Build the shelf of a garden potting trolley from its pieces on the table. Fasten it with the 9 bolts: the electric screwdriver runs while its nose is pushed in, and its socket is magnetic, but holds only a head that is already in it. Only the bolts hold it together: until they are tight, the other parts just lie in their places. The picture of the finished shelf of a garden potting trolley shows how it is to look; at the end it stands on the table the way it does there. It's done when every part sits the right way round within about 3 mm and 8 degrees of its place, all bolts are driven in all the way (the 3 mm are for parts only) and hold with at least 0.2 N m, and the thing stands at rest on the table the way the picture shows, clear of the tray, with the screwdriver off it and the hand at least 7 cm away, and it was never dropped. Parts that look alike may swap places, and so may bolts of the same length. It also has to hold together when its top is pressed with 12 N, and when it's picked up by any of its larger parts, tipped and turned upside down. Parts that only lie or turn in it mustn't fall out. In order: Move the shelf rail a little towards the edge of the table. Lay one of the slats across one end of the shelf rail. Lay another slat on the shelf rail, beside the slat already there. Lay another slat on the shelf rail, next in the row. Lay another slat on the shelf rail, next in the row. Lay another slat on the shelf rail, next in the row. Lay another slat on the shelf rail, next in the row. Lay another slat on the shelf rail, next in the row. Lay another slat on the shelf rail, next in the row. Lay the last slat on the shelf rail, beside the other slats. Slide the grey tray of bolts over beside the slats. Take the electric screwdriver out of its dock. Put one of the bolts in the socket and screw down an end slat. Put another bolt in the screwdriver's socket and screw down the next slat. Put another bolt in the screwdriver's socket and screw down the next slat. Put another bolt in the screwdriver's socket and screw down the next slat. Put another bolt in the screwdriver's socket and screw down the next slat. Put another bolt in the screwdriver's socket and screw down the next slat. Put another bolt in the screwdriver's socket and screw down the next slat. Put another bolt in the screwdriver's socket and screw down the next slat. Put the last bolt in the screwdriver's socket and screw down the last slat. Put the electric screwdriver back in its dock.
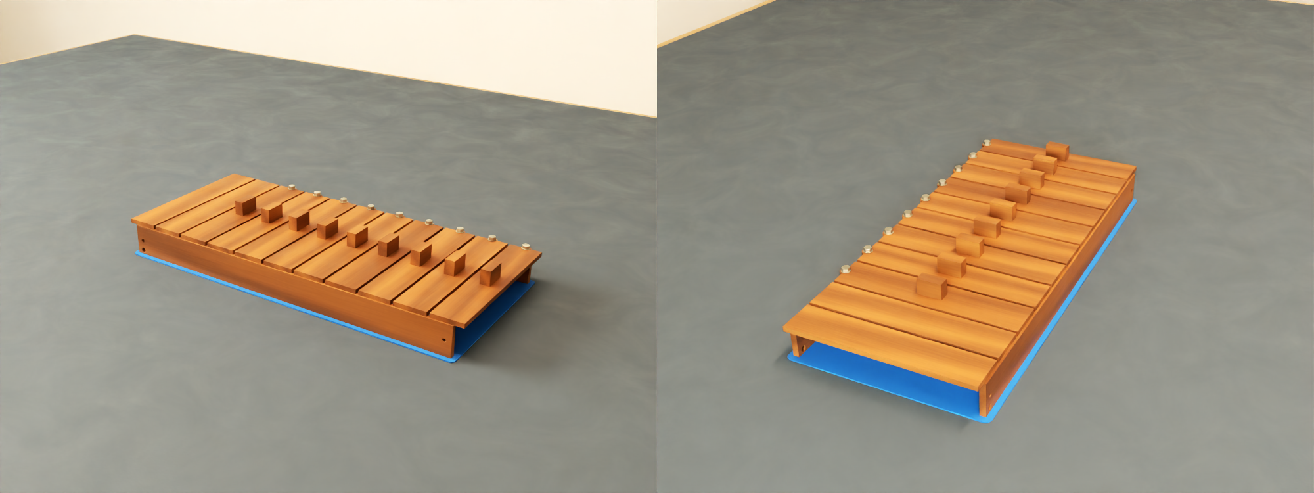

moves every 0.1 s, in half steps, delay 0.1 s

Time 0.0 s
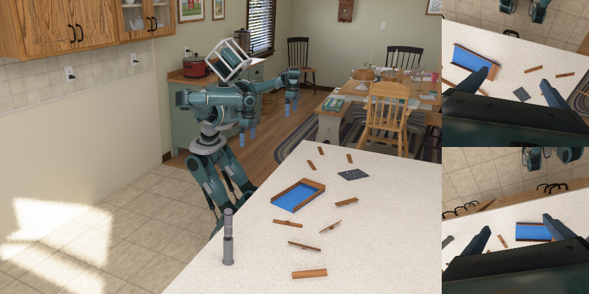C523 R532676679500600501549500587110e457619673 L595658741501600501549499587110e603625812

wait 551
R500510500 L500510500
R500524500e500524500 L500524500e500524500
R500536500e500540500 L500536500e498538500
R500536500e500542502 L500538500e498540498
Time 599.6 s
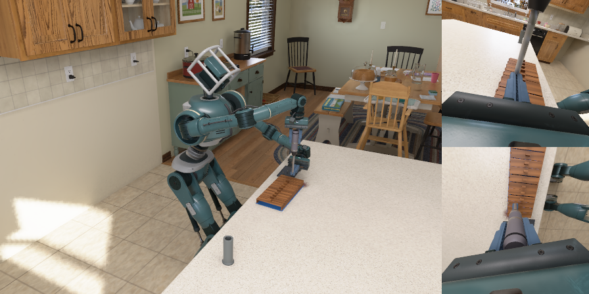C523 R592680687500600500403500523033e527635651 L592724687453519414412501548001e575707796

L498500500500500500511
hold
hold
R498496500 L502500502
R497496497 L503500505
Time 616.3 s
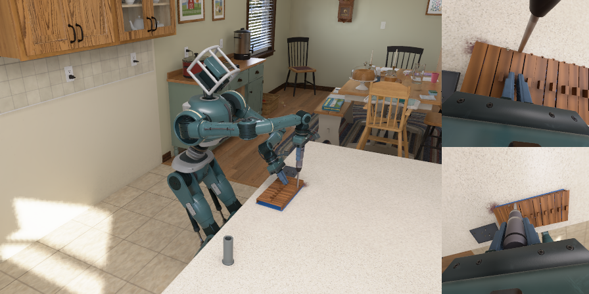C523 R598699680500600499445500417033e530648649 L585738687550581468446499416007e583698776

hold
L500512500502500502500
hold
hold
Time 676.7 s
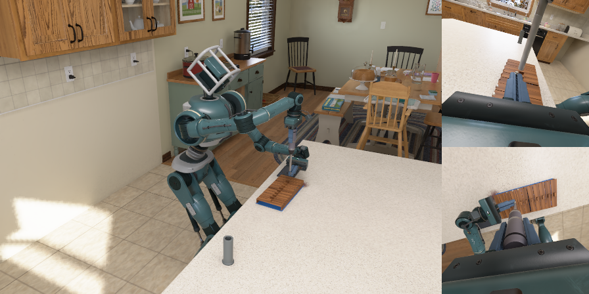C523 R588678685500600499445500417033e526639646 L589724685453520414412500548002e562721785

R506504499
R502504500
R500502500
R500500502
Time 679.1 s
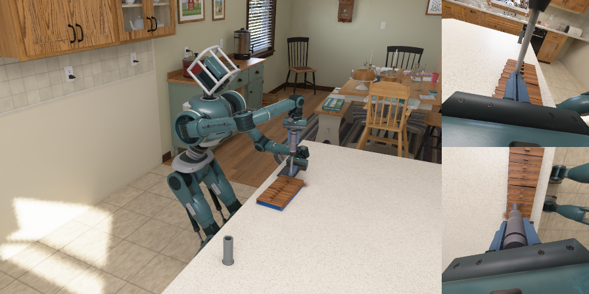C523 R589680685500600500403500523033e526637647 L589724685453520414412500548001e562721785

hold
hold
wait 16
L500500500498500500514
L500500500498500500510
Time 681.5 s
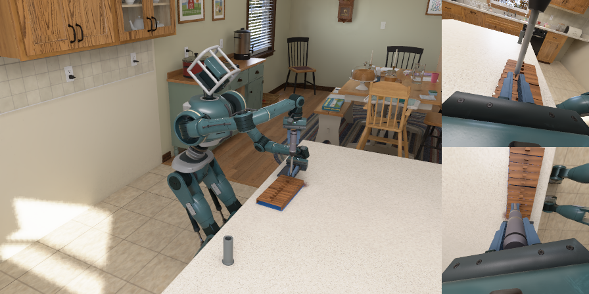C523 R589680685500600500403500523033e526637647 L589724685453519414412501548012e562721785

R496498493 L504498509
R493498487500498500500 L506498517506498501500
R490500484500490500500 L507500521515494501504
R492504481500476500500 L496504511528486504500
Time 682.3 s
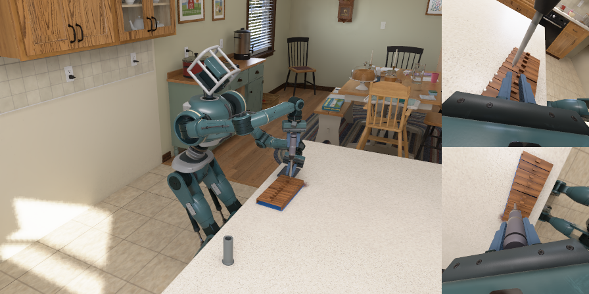C523 R587682679500600500400500496033e523639642 L587725687467544417406484529016e565719793

R503512483500456500500 L481510486544458505500
R503512485500456500500 L481510488540454504500
R503514485500458500500 L481510488537452502500
R503514483500458500500 L483508487533448501500e495508450
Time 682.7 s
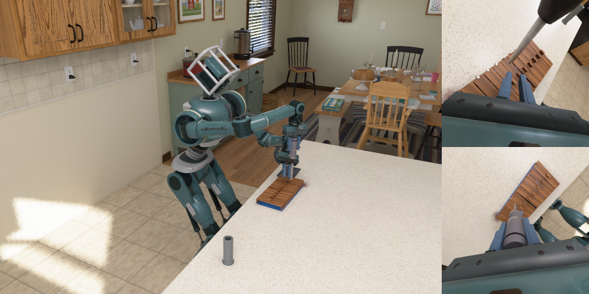C523 R588686676500600500407500464033e523642640 L583727684489567427403477493016e568716791

R503514483500456500500 L483506485530446498500
R503514483500456500500 L483506487525444495500
R501514485500456498500 L483504487521444492504
R501514485500458498500 L483502487516444490500e503490438
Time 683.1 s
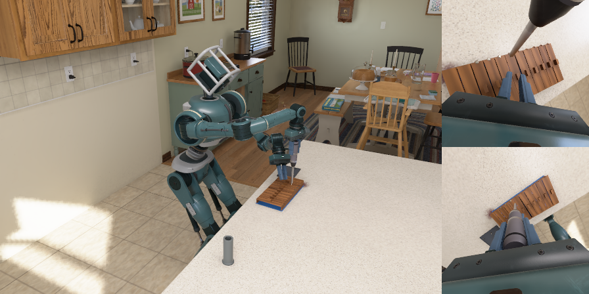C523 R589689672500600500422500437033e523644639 L579728680516581443413484453016e566718780

R501514487500458500500 L481504488514444487500e520470441
R501518487500466500500 L488506490511448485500e527462443
R502520491500476500500 L490512490507456486500e528458447
R499516496500488500500 L500522490504470489500e525462466
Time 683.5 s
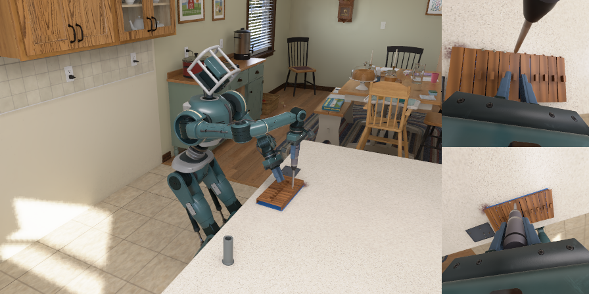C523 R589693669501600500442500418033e522646637 L576730678541583462436497423020e569714767

R500508500 L508528490501482494503e521472481
R500504500 L509524492e513484493
R500500500 L505516495500498500497
Le506492501
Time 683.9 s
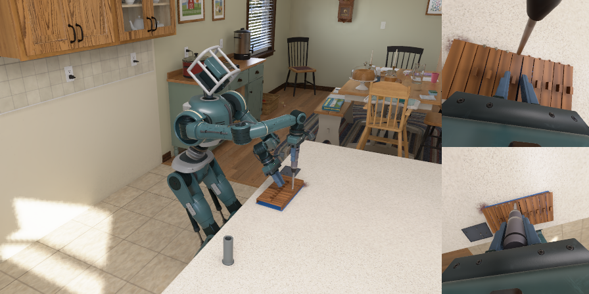C523 R589695669500600500445500417033e522648636 L577734675549581468446500416023e573708762

hold
hold
hold
hold
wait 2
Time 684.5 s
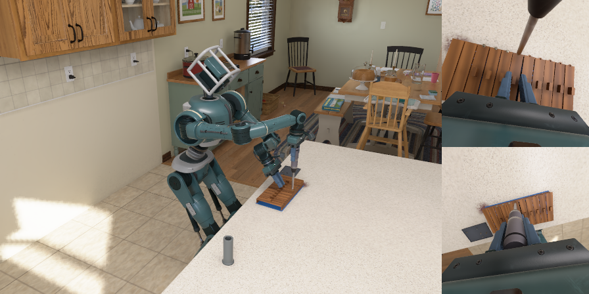C523 R589695669500600500445500417033e522648636 L577735676549581468446500416018e574707762

hold
hold
hold
hold
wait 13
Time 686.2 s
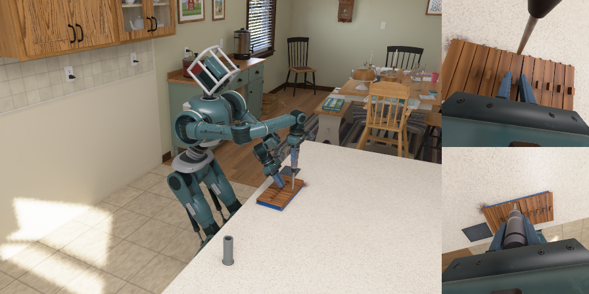C523 R589695669500600500445500417033e522648636 L577735676549581468446500416018e574707762

hold
hold
hold
hold
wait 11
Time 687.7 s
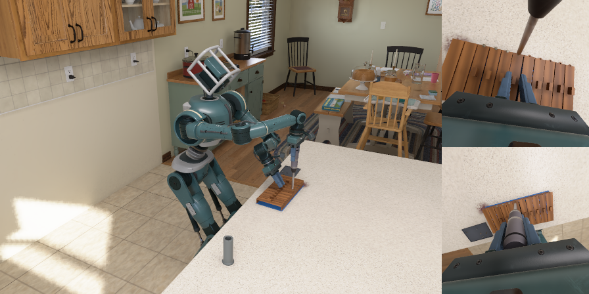C523 R589695669500600500445500417033e522648636 L577735676549581468446500416018e574707762

R500498500
R503500497
R505504495 L500502500e508490500
R505504495 L500504500
R503502497 L500508500e513486501
R502502498 L498510502
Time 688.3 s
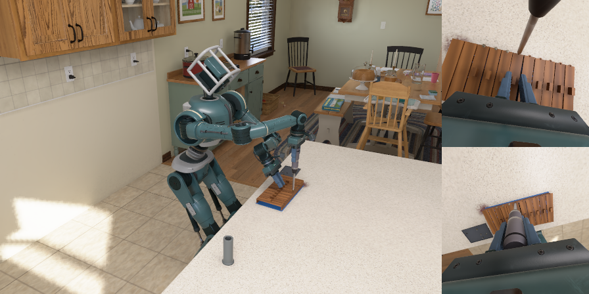C523 R590696668500600500445500417033e522648637 L577735675549581468446500416018e575706762

R500502498 L498508502e511486502
R498502498 L498508500
R498502500 L500506498e510484500
R498504500 L500506500
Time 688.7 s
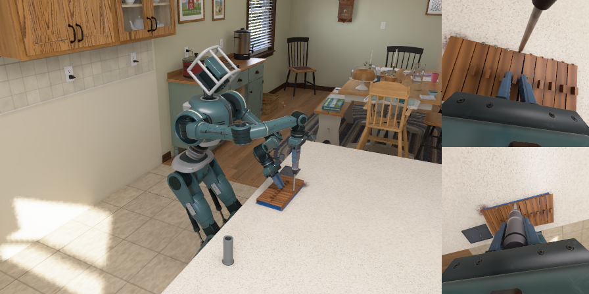C523 R590697668501600500445500417033e522649637 L577737676549581468446500416018e577703762

R500502500 Le512484499
hold
R500498502 L500500500
hold
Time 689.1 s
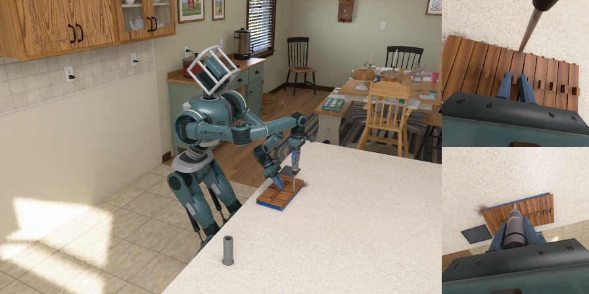C523 R590698668500600500445500417033e522649636 L577738676549581468446500416018e579701762

hold
hold
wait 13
R500500498
R500502498
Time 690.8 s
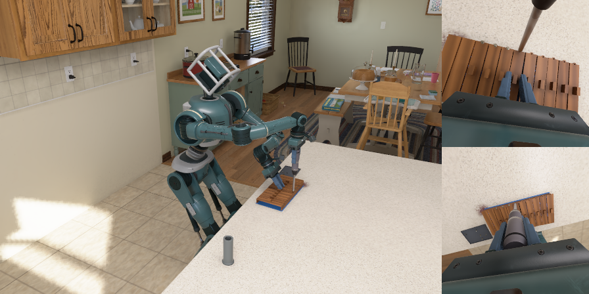C523 R590698668500600500445500417033e522649637 L577738676549581469446500416018e579701762

hold
R500502500
R500502500
R500502500
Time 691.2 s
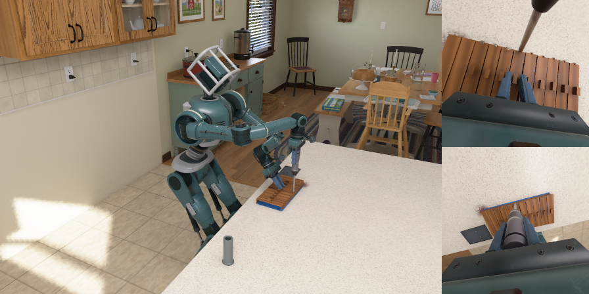C523 R590699668500600500445500417033e522650636 L577738676549581469446500416018e579701762

hold
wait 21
L500500500500500500482
R498502500
R498506500
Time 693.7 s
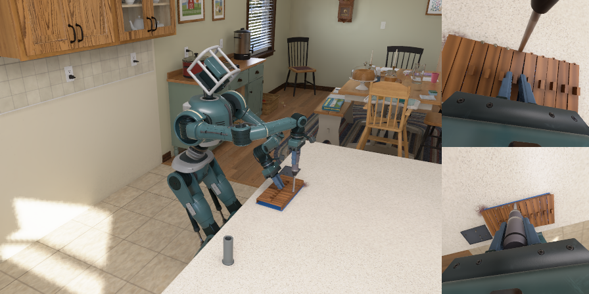C523 R590699668501600500445500417033e522650636 L577738676549581469446500416011e579701762

hold
R500506500 L500504500
R500506500 L500508500
R500508500 L500512500
hold
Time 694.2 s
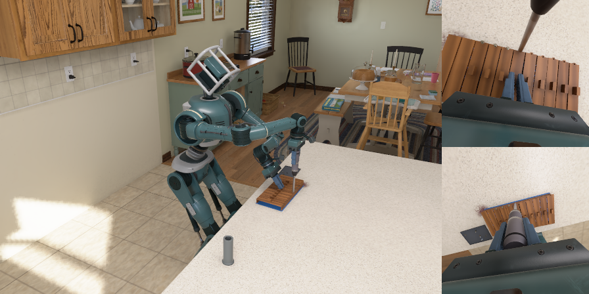C523 R590699668501600499445500417033e522650636 L577738676549581468446500416007e579701762

L500514500500500502500
hold
R500508498 L500512500
R500510498
hold
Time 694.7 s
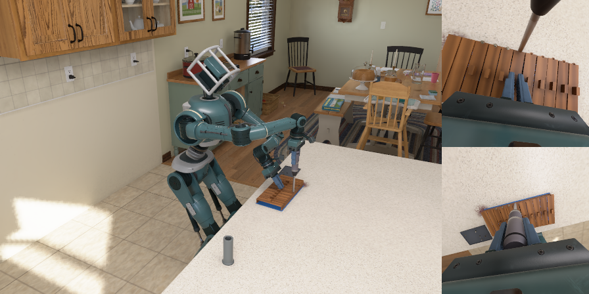C523 R590699668501600499445500417033e522650636 L577738676549581468446500416007e579701762

R502510500
R502512500
L500510500
R500508498
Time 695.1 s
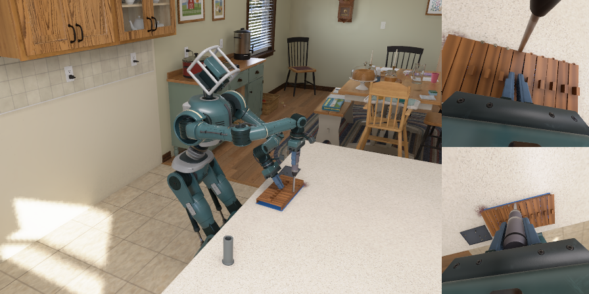C523 R590699668501600499445500417033e522650636 L577738676549581468446500416007e579701762

R500508498 L500512500
hold
hold
hold
